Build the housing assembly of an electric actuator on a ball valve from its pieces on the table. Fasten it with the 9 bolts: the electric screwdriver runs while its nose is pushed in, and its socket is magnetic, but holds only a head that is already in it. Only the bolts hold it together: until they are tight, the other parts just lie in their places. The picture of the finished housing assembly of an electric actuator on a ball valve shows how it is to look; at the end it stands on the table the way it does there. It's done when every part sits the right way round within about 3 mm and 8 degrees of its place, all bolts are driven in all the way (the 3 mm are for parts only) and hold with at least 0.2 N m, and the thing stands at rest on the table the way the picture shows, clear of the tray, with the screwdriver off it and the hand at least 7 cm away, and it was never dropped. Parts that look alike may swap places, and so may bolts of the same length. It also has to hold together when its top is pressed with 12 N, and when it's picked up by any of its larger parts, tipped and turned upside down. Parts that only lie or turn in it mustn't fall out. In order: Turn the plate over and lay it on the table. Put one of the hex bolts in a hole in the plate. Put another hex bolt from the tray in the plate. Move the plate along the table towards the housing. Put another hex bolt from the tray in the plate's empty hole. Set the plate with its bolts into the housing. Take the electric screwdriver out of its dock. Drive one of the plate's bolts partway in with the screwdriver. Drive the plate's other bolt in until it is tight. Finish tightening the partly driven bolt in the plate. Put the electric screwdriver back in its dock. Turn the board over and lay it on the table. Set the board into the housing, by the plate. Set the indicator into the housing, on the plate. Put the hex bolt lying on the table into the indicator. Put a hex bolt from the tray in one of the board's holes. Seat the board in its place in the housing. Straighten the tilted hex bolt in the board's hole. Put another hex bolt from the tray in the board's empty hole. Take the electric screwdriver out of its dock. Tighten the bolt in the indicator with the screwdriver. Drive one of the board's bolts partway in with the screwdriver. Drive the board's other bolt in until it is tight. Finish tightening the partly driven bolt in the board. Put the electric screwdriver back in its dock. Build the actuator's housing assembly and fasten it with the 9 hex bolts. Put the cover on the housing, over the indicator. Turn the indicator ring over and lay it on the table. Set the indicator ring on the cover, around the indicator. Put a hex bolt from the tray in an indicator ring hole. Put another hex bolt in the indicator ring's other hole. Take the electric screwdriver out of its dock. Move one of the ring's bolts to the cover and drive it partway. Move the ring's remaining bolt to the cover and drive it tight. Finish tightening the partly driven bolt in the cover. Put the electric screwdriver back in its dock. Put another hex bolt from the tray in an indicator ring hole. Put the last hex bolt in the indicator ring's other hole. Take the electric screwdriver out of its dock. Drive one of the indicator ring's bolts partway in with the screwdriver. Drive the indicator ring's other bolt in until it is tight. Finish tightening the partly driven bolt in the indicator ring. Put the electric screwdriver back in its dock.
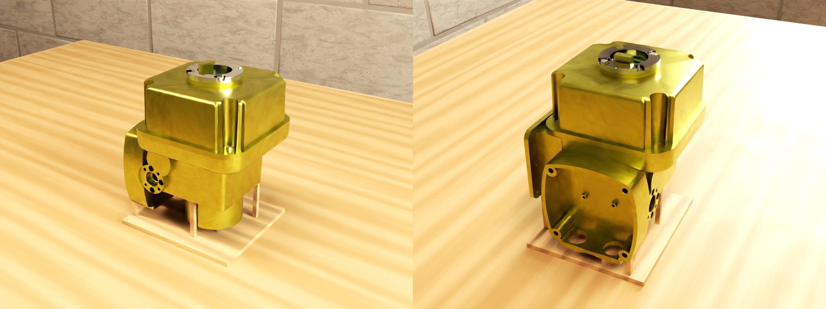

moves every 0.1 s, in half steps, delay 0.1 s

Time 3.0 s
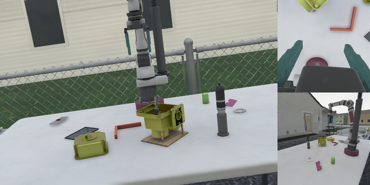C513 R498535583500600501400500499080

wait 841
R495502503
R485506508500502498500
R471514515497504495500
R454524523496504493500
R438532533494506491500
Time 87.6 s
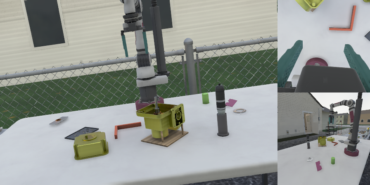C513 R491539587504600499400504501080

R426540542491506490480
R422546543491506490500
R420550544492508492500
R422552543490508494500
R424550545488508495500
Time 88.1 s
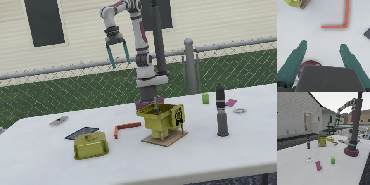C513 R472550597514599490401514506060

R425548547487508497500
R425550547487508497500
R425552547487510499500
R422554545485510499500
R420554546486508501500
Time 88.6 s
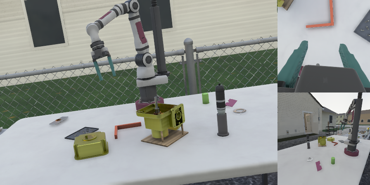C513 R452564609518595475403522512060

R419554548486508503500
R420554552487508505500
R420552554487510505500
R422550554487510505500
R425550555487510507500
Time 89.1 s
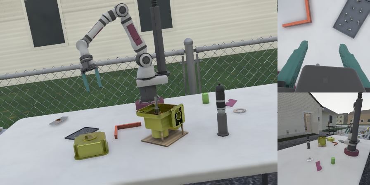C513 R428580624515590458404523517060

R425550557486510510500
R425548557488510511500
R426548559488510511500
R426548561488510511500
R429548562491510513500
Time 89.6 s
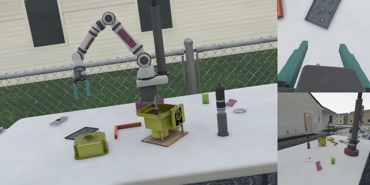C513 R410592638505584446404520522060

R429550566491510514500
R430550568491510514500
R430548570491510514500
R430550570491512514500
R434552569491512514500
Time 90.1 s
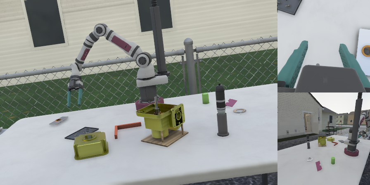C513 R389607658489577437405511529060

R438552566493510514500
R439548562495510515500
R448540549497510513500
R461534536498508511500
R474524521
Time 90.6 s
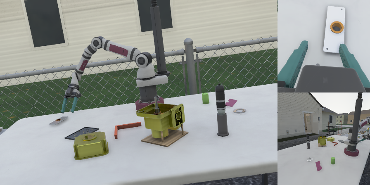C513 R374618673476571434407503536060

R481514509499504504500
R490508502
hold
hold
hold
hold
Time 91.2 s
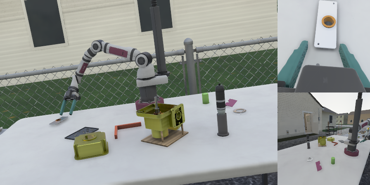C513 R372620674474570434407501538060

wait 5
R497502495502500501500
R488510484
R485514479502500501500
R490514486
R497512497500500502500
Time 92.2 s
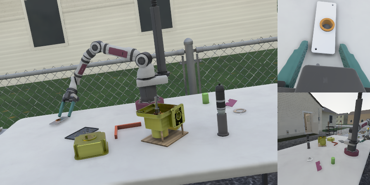C513 R370623671473571435407500538060

R500508500
R500506500
hold
R500502500500500500460
R500500500500500500460
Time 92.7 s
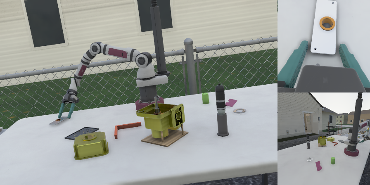C513 R370625671473571435407499538060

R500500500500500500460
R500500500500500500460
R500500500500500500490
R500500500500500500490
R500500500500500500490
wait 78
R502498500
R502494500
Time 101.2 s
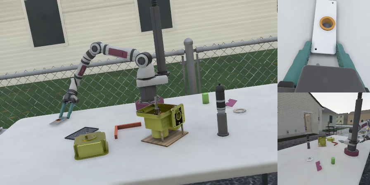C513 R370624671473571435407499538046

R506486499499502496500
R511476493495504489500
R519468485493504481500
R528462479489506472500
R535460473487510464500
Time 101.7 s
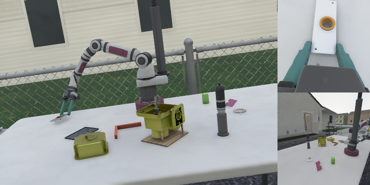C513 R373619669478572434409510541046

R542464467488512458500
R545470465489512455500
R545472466491512453500
R545474466492512450500
R545476466495512452500
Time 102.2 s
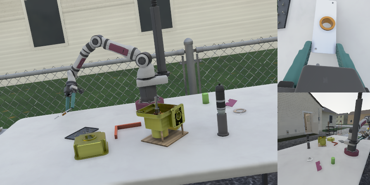C513 R385610660499571429427548549046

R545478466497512451500
R545478466499512451500
R544480469503512452500
R544482469505510452500
R546482470505510452500
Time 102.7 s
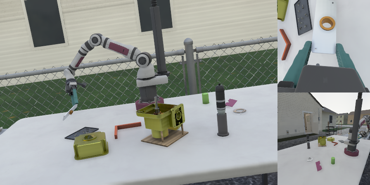C513 R398603651524566429466574558046

R544484471507510453500
R544484469511510452500
R546484468513510452500
R544484469514508454500
R542486469516508455500
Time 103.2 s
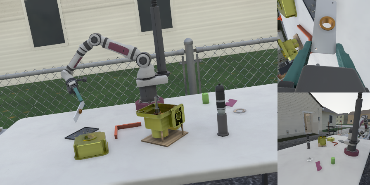C513 R409599644543560433501574567046

R542488469518508455500
R542488469520508454500
R544488469522506456500
R542490471523504459500
R541492472525504459500
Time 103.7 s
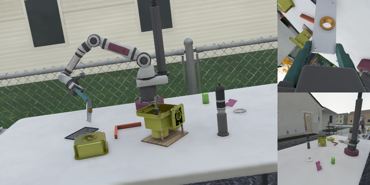C513 R422596635564550442535548580046

R541492472527504459500
R541496474528504462500
R541502474528502464500
R534506479524502470500
R525510486519502477500
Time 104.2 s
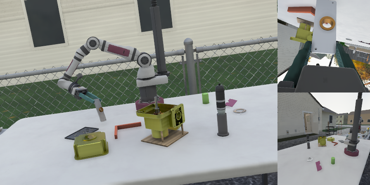C513 R433596628578540452548513587046

R518510490515500484500
R509508494508500492500
R503506497503500497500
hold
hold
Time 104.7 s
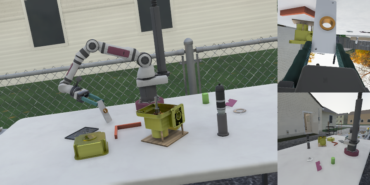C513 R436598626582537455548499587046

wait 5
R500500500500500498508
R500504500
R498508500
R497510503
R491514506500500502500
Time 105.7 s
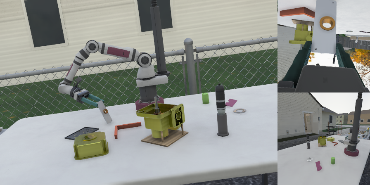C513 R436599626582536455548499587046

R480518513504500507500
R475518514507500513500
R475520514513500521500
R476520512517500529500
R478522511518500531500
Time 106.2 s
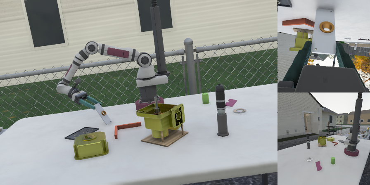C513 R430604630577549458549499587046

R480522511518500531500
R480522511518500531500
R482522512518500531500
R484524510518500531500
R484524510520500532500
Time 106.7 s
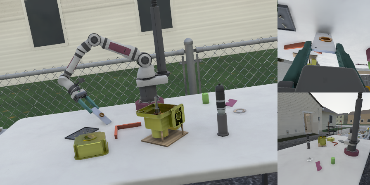C513 R425610633558575467549500587046

R485526508520498532500
R487526507518498531500
R489528507518500531500
R489528507518500531500
R491528504518500531500
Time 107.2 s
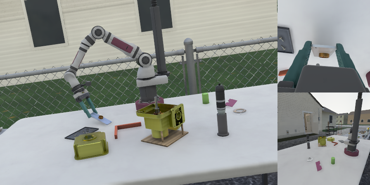C513 R421618635533593482549499587046

R491528504518500531500
R493528506518500531500
R495526503517500529500
R496520501513498521500
R498512500508498515500
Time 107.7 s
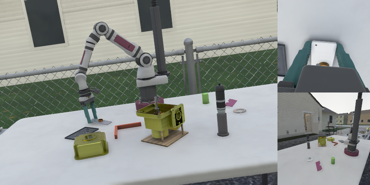C513 R419625636508600497549499587046

R500504500
hold
hold
hold
R500504500500500498515
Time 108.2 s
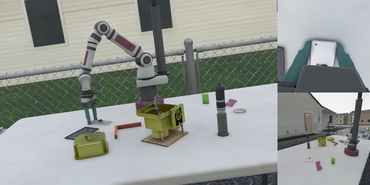C513 R419627636501600500549500587046

R500504500500500498508
hold
R502504501502500500500
hold
hold
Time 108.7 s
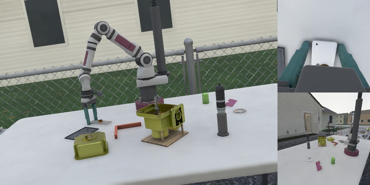C513 R419627636500600500549500587055

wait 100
R502502501
R502498501
R502492500500498498500
R499482494500492500500
R495478487500484500500
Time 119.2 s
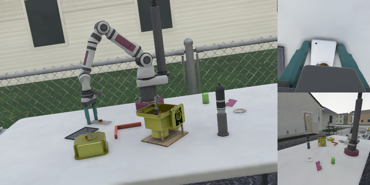C513 R419625636501600500548500588054

R492478473500474500500
R487482462499462502460
R484486452497450503460
R483490446497444503460
R483492445499440502460
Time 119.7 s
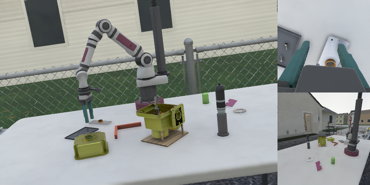C513 R416621628500600499520501598052

R482496443497440505500
R480498441497440505500
R480500443497438505500
R482500443497440505500
R484500442497440505500
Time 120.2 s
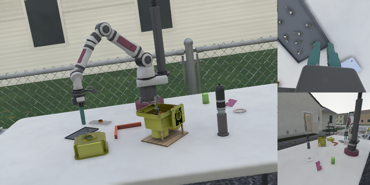C513 R411620610498600497457502590012

R483504445497440505500
R483506446498444507500
R485506454498454507500
R490506465497464505500
R493506479497476503500
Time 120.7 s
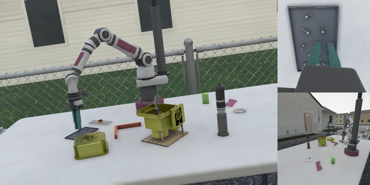C513 R407621596496600494418500558012

R495506487499486502500
hold
hold
hold
hold
